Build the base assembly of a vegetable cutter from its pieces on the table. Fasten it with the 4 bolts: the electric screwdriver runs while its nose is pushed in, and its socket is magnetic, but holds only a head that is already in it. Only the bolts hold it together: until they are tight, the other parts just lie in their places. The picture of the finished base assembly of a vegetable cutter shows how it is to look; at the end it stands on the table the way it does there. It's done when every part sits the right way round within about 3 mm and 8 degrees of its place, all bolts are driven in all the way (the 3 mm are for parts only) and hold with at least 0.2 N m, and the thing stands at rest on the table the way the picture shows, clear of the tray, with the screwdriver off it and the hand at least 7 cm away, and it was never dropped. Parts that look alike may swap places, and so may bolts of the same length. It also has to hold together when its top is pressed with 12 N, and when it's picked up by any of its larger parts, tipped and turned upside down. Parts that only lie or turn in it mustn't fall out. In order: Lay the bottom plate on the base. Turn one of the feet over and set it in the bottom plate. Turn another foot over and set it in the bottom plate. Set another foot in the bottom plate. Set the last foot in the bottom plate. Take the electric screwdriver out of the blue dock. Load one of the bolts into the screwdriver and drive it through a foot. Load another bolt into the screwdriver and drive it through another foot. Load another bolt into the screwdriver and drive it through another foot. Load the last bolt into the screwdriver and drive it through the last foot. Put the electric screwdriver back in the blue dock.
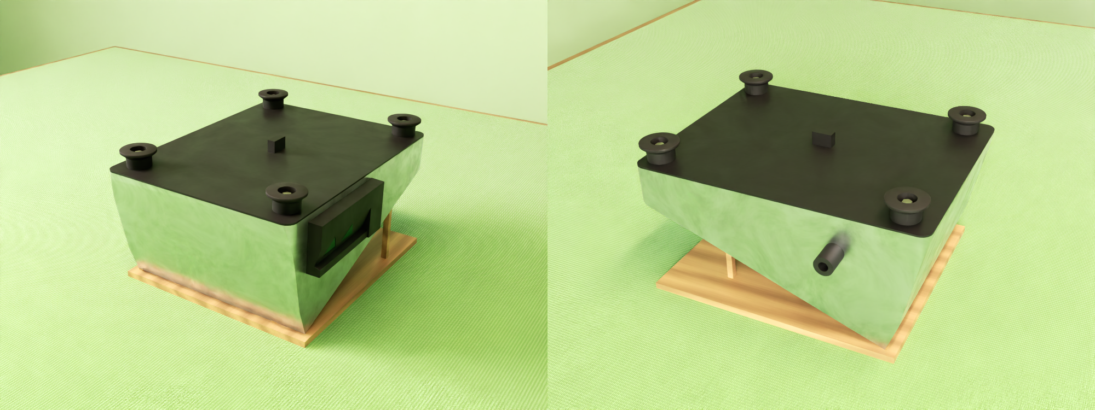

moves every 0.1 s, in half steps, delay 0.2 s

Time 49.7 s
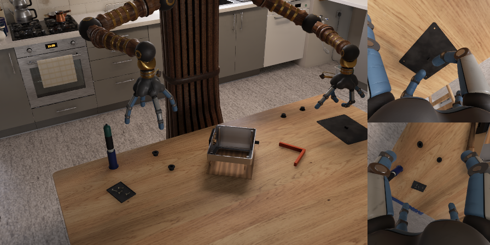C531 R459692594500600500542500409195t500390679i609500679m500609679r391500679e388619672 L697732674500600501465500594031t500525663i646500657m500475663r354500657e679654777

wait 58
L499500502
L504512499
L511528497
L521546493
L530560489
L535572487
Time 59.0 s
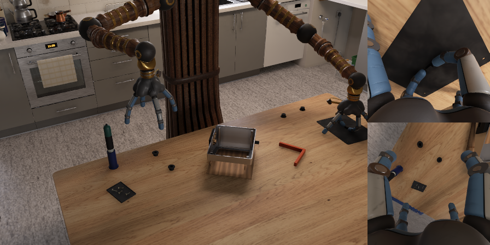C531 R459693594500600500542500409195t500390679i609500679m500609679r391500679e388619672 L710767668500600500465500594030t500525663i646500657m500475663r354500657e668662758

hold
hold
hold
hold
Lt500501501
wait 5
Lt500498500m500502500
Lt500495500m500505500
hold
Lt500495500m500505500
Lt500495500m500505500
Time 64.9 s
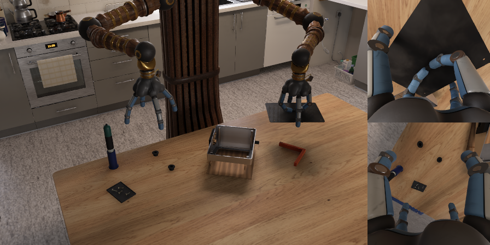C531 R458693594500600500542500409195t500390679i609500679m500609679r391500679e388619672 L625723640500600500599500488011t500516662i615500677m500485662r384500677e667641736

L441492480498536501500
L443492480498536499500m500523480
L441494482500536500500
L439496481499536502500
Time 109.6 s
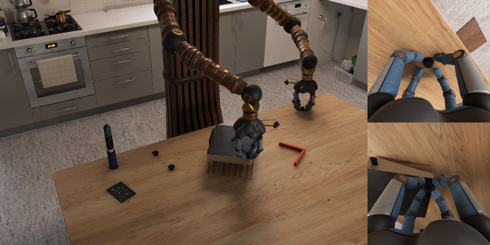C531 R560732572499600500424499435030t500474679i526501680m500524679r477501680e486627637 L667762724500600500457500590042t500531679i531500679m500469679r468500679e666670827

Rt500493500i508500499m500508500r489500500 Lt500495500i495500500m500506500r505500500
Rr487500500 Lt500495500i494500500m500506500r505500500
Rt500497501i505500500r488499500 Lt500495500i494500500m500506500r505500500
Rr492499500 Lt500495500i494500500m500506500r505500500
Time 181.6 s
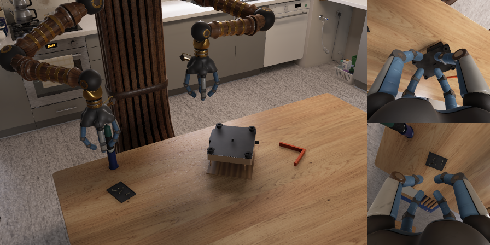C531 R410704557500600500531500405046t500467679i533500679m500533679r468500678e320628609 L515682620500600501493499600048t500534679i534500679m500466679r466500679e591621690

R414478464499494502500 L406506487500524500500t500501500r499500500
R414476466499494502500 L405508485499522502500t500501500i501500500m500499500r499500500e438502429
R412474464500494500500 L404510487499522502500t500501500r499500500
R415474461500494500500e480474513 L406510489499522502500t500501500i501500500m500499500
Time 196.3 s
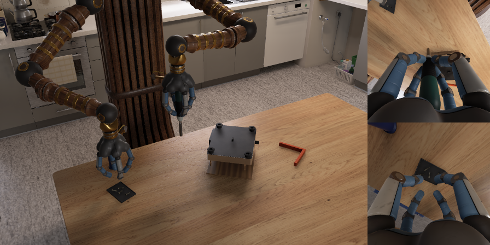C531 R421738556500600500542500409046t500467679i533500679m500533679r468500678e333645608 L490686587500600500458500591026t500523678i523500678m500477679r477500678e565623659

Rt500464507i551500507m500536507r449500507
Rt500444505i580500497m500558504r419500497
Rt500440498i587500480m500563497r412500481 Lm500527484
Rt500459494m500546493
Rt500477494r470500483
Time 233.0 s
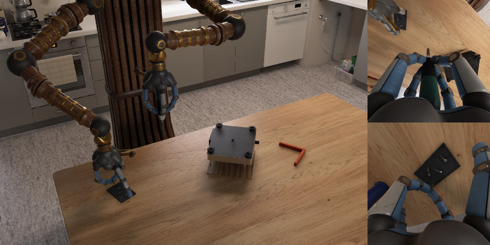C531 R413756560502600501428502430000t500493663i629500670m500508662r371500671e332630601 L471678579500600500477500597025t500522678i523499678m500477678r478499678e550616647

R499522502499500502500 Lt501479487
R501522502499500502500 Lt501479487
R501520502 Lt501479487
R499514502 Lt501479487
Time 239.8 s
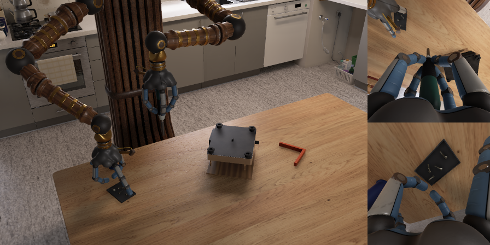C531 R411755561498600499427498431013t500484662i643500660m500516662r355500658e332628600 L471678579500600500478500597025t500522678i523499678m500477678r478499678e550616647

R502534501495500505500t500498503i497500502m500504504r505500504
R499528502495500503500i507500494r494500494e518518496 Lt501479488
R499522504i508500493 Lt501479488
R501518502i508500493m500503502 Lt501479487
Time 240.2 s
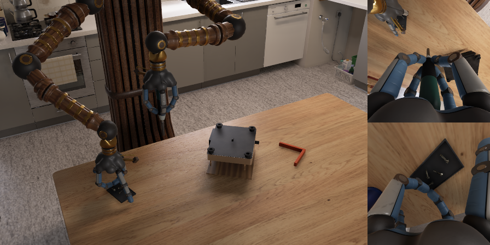C531 R412763560493600496427492432003t500487661i637500665m500511660r362500665e337632599 L471678579500600500477500597025t500522678i523499678m500477678r478499678e550616647

R501512502 Lt501479487
Lt501479487
Lt501479487
Lt501479487
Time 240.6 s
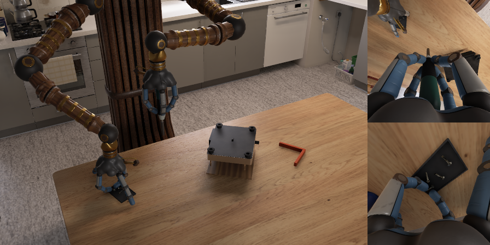C531 R412766560493600495428491432010t500485662i646500658m500515662r355500657e339635599 L471678579500600500478500597025t500522678i523499678m500477678r478499678e550616647

Rt500498501
Rm500501501 Lt501479488
Rt500501501m500498501 Lt501479488
Rt500504501m500496501 Lt501479487
Rm500496501 Lt501479487
Rt500504501m500495500 Lt501479487
R499500504t500504501m500495500 Lt501479487
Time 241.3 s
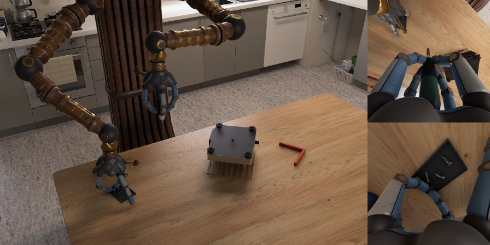C531 R412766560493600494428491432004t500488662i646500657m500512663r354500657e339635599 L471678579500600500478500597025t500522678i523499678m500477678r478499678e550616647

Rt500504501 Lt501479487
Rt500499500m500498499r500500501
Rt500501498i496500503m500495496r501500502
Rt500501497i493500506m500495495r505500505 Lt501479488
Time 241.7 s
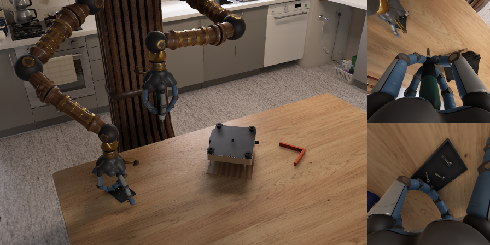C531 R412766560493600494428491432000t500492663i646500657m500509664r354500657e339635599 L471678579500600500477500597025t500522678i523499678m500477678r478499678e550616647

Rt500503498i492500506m500495496r507500506 Lt501479488
Ri492500506r507500506 Lt501479487
Rt500504498i492500506m500495497r507500505 Lt501479487
Ri492500505m500494496r508500506 Lt501479487
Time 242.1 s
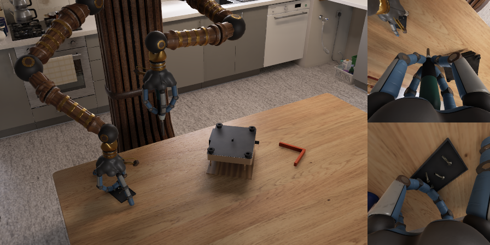C531 R412766560493600494427491432000t500491662i639500663m500508662r359500662e339635599 L471678579500600500478500597025t500522678i523499678m500477678r478499678e550616647

Rt500505497i492500505m500493495r508500506 Lt501479487
Ri492500505m500492495r508500505 Lt501479487
R501494504t500504497i492500505m500493495r508500505
R501486504i492500505m500494496
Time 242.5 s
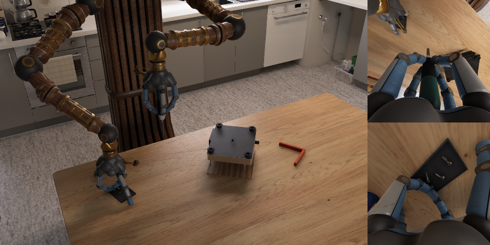C531 R412766560493600494427491432000t500492662i633500667m500508663r366500667e339635599 L471678579500600500478500597025t500522678i523499678m500477678r478499678e550616647

R501478502t500503498i492500505m500496497r508500505
R499472502i492500504r507500504
R499474504i494500503r504500502e502484494 Lt501479488
R501478504i498500501m500497498 Lt501479488
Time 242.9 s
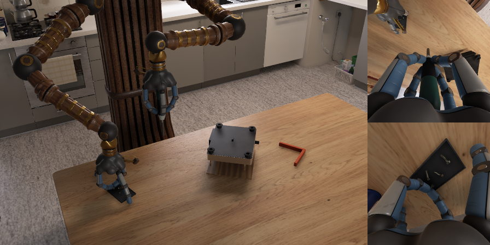C531 R412763560493600494427491432000t500492662i624500673m500507663r374500672e338634599 L471678579500600500478500597025t500522678i523499678m500477678r478499678e550616647

R501486502t500502498i501500500
Ri503500499 Lt501479487
Rr499500499 Lt501479487
Ri502500499r498500499 Lt501479487
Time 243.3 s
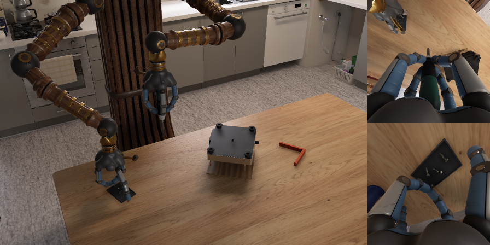C531 R412760560493600494428491432000t500492662i622500674m500507663r377500674e337630598 L471678579500600500478500597025t500522678i523499678m500477678r478499678e550616647

R501496502i502500499 Lt501479487
Rr498500499 Lt501479487
hold
Ri501500499
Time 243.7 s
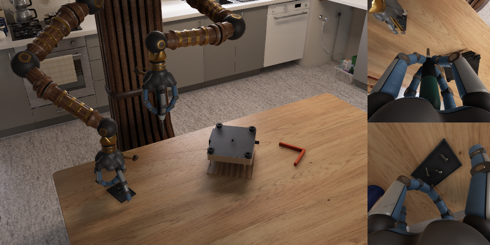C531 R412760560493600495427491432000t500492662i624500673m500507662r375500673e337630598 L471678579500600500478500597025t500522678i523499678m500477678r478499678e550616647

hold
Rm499498499
Rr499500499
Ri501500500
Rt500503498m500498499
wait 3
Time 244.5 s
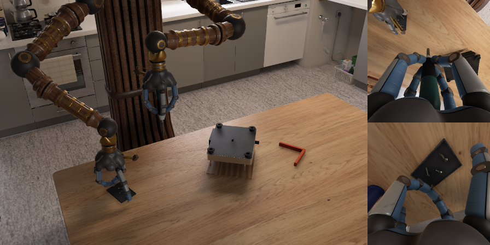C531 R412759560493600495427491432000t500492662i627500672m500507662r374500672e337630598 L471678579500600500478500597025t500522678i523499678m500477678r478499678e550616647

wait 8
Rt500503497i500500499
R503494503499498498500t500507493i502500499m500491493r498500499 L496502501496502499500
R508490502500494492500t500512489i501500499m500483486r499500500 L489512495492502498500
R512486503504490486500t500516486i496500502m500478481r504500502 L482516491490502497500t501479488
R516482502505488481500t500514487i494500503m500480483r507500504 L479514486489504495500t501479488
R522478504504484476500t500512489i494500503m501484487 L480510482487504494500
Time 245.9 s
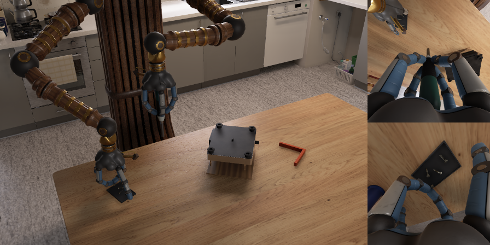C531 R412759560495600494428492431000t500492662i627500671m500507662r373500671e335630599 L471679578501600499478501598025t500522678i523499678m500477678r478499678e549616647

R525476507505480472500t500510491i498500501m501487490r502500501e473498515 L483506479488502497500t501479487
R528476505506478471500t500507493i502500499m501491494r498500499 L489504480490502497500t501479487
R528474503506478469500t500505495i506500497m501495497r494500497 L492504485490502497500t501479487
R529474502506480469500t500503497i509500495m501499500r491500495 L494502492494502498500t501479487
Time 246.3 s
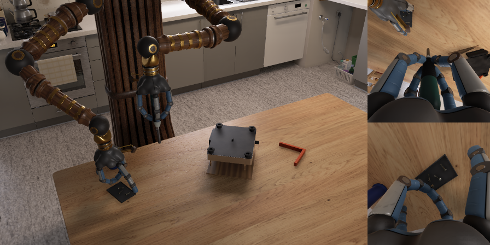C531 R418755561513599499438508422000t500493662i621500674m500506662r379500674e329629602 L466683573504599490481511598025t500522678i523499678m500477678r478499678e545617645

R527474501506480469500i510500494r490500494 Lt501479487
R529474502508478469500i509500495r491500494 L501496502498500499500t501479487
R529476502508478469500t500504496i506500496m500498499r493500495 Lt501479487
R529476502506480469500i504500497 Lt501479487
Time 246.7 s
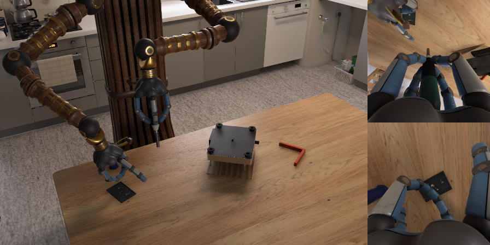C531 R425749561535593508456524414000t500492662i630500670m500507663r371500670e324632607 L464684570506599486482515597025t500522678i523499678m500477678r478499678e543617644

R527474501504480468500i505500496r497500498
R527474499504480468500
R527476499503482468500e525546513
R529478502499484466500
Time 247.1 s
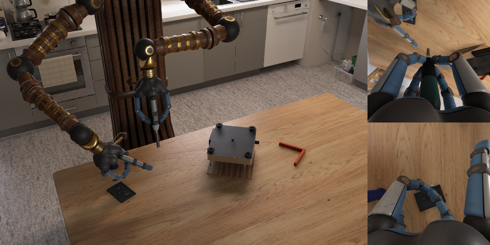C531 R432743561554582520477537410000t500492662i633500668m500507663r364500665e324642613 L465684570506599485482516597025t500522678i523499678m500477678r478499678e544617644

R528478503497486466500
R530476504497488464500
R530476504495490464500
R528476505495492465500
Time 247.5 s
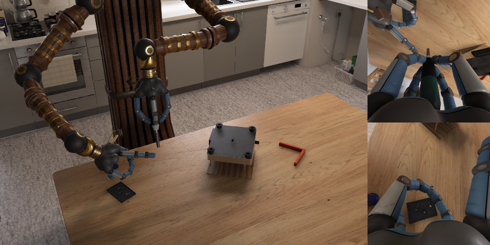C531 R437739561568568528497540408000t500492662i641500662m500507663r363500665e328652618 L464684570506599485482516597025t500522678i523499678m500477678r478499678e544617644

R526476505495492465500
R528476503495490464500
R531478502495490464500e554532492
R531480500495490465500
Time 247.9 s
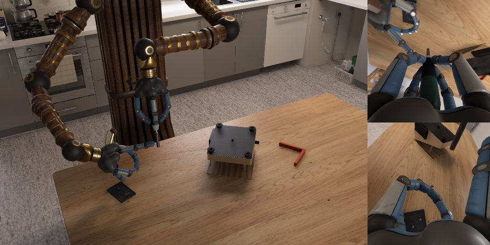C531 R445732561583546532516534408000t500492662i641500662m500507663r363500665e334663623 L464684570506599485482516597025t500522678i523499678m500477678r478499678e544617644

R531480502495490465500
R532480504495492464500 Lt501479487
R532480504495492464500 Lt501479487
R533484509493494465500 Lt501479487
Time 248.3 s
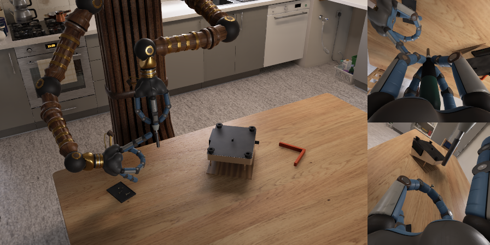C531 R451727561590523537532524408000t500492662i641500662m500507663r363500665e346669622 L465684570506599485482516597025t500522678i523499678m500477678r478499678e544617644

R532488513492496467500t500505496 L501496504t501479487
R529494516496498470500t500505495i499500501m500497498r501500501 Lt501479487
R527496514497498474500t500506495m500496498r502500501
R522498512497500481500t500506494i498500501m500495497r503500502
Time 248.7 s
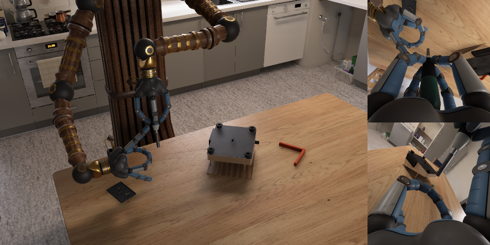C531 R458723562591500541541510409000t500492662i641500662m500507663r363500665e359674620 L465684570506599485482516597025t500522678i523499678m500477678r478499678e544617644

R516498509497500487500t500507494i498500501r503500502
R508498508498500491500i499500501m500494496r502500502
Rt500508493i495500504m500493495r503500502
Ri494500504
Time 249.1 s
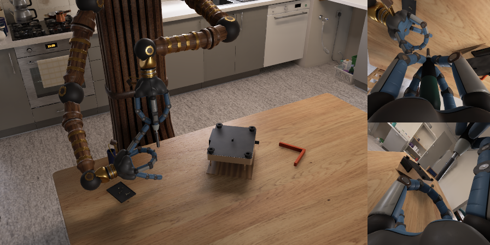C531 R463722564590486542543501410000t500492662i639500664m500507662r365500666e370675618 L465684570506599485482516597025t500522678i523499678m500477678r478499678e543617644

Rt500508492i498500502m500492494
Rt500506494i499500501m500495497r501500501
Rt500504496i498500501m500499499r499500500
Ri502500498r497500498
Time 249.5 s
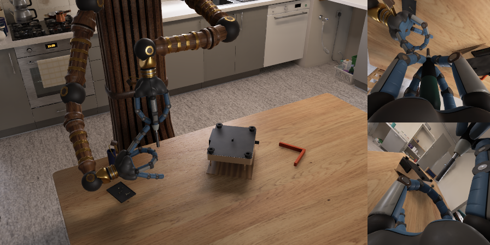C531 R463722564590485542542500409000t500493662i634500667m500507662r368500669e371676618 L464684570506599485482516597025t500522678i523499678m500477678r478499678e543617644

Ri505500496r496500497
R501496504i503500497r496500497
Rt500503497i501500499
Rr498500498
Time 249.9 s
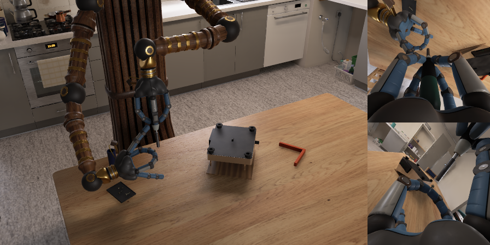C531 R463722564590485542543500409000t500493662i634500667m500507662r367500668e371676618 L465684570506599485482516597025t500522678i523499678m500477678r478499678e543617644

hold
hold
hold
hold
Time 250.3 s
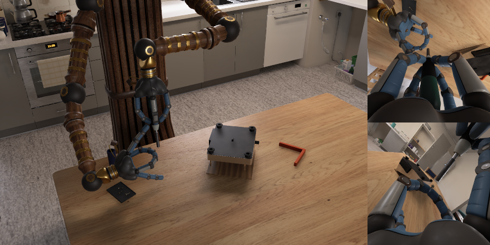C531 R463722564590485542543500409000t500493662i637500664m500507662r363500665e371676618 L464684570506599485482516597025t500522678i523499678m500477678r478499678e543617644

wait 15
Lr535501475
hold
hold
hold
hold
hold
hold
hold
hold
hold
hold
hold
hold
hold
hold
Lm500537474
hold
hold
Lr535500476
hold
L500496500502504501500
L499498498504508501500
L497498497503510503500e493494496
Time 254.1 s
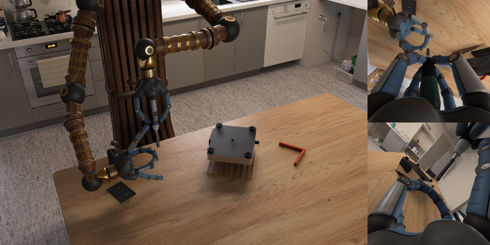C531 R463722564590485542543500409000t500493662i637500664m500507662r363500664e371676618 L464684570506599485482515597025t500522678i523500678m500477678r478499678e543617644

L497498497503510503500
L498498499504510501500
L496498499504510501500
L497496497502510501500m499537474
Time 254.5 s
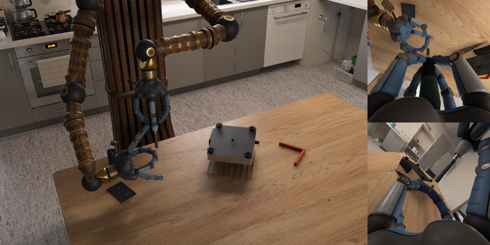C531 R463722564590485542542500409000t500493662i637500664m500507662r363500664e371675618 L464685569503599488489512599025t500522678i523500678m500477678r478499678e542616643

L497496497501510502500
L499498498503508503500
L498498499504508501500
R501496504 L500500500502506501500
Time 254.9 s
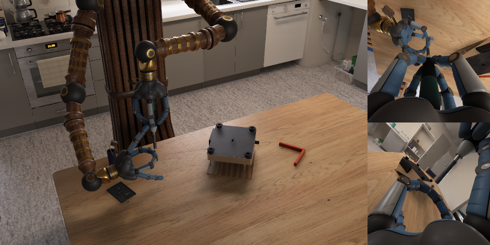C531 R463722564590485542543500409000t500493662i637500664m500507662r363500664e371675618 L463685567501600491497509600025t500522678i523500678m500477678r478499678e541616643

L499502502
L501502504
L501502504
L503500503
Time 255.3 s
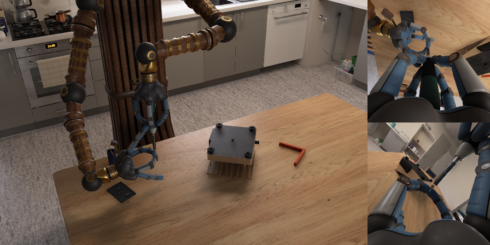C531 R463722564590485542543500409000t500493662i637500664m500507662r363500664e371675618 L462686567500600492500508600025t500522678i523500678m500477678r478499678e540617642

hold
L503500503
L501500502501504498500
L502498501502510501500
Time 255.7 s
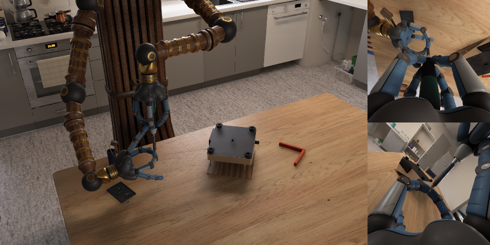C531 R463722564590485542543500409000t500493662i637500664m500507662r363500664e371675618 L462687567500600492500508600025t500522678i523500678m500477678r478499678e540617642

L504498499504516501500
L504500499504520501500
L504500499503520503500e497494497
L504498499503520503500i466495477
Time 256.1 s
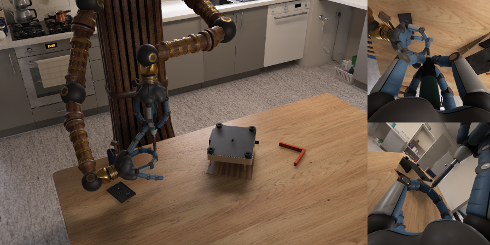C531 R463722564590485542543500409000t500493662i637500664m499507662r363500664e371675618 L463688566500600494510506599025t500522678i523500678m500477678r478499678e540617642

L504496499501520502500
L504498499501520502500
L504500499502520501500
L502500499504520501500i466496477
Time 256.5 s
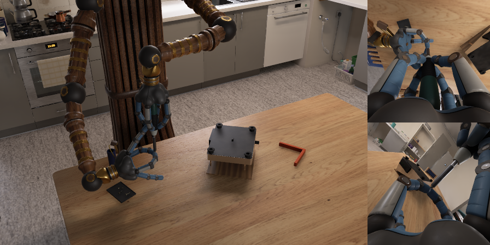C531 R463722564590485542542500409000t500493662i637500664m499507662r363500664e371675618 L463688565497600497523504597025t500522678i523499678m500477678r478499678e540616642

L502498499503520503500
Rm502497499 L502498499501520502500
Rt500504496 L502498499501520502500
Rt500505495i499500501m502496498r501500501 L501498498501520502500
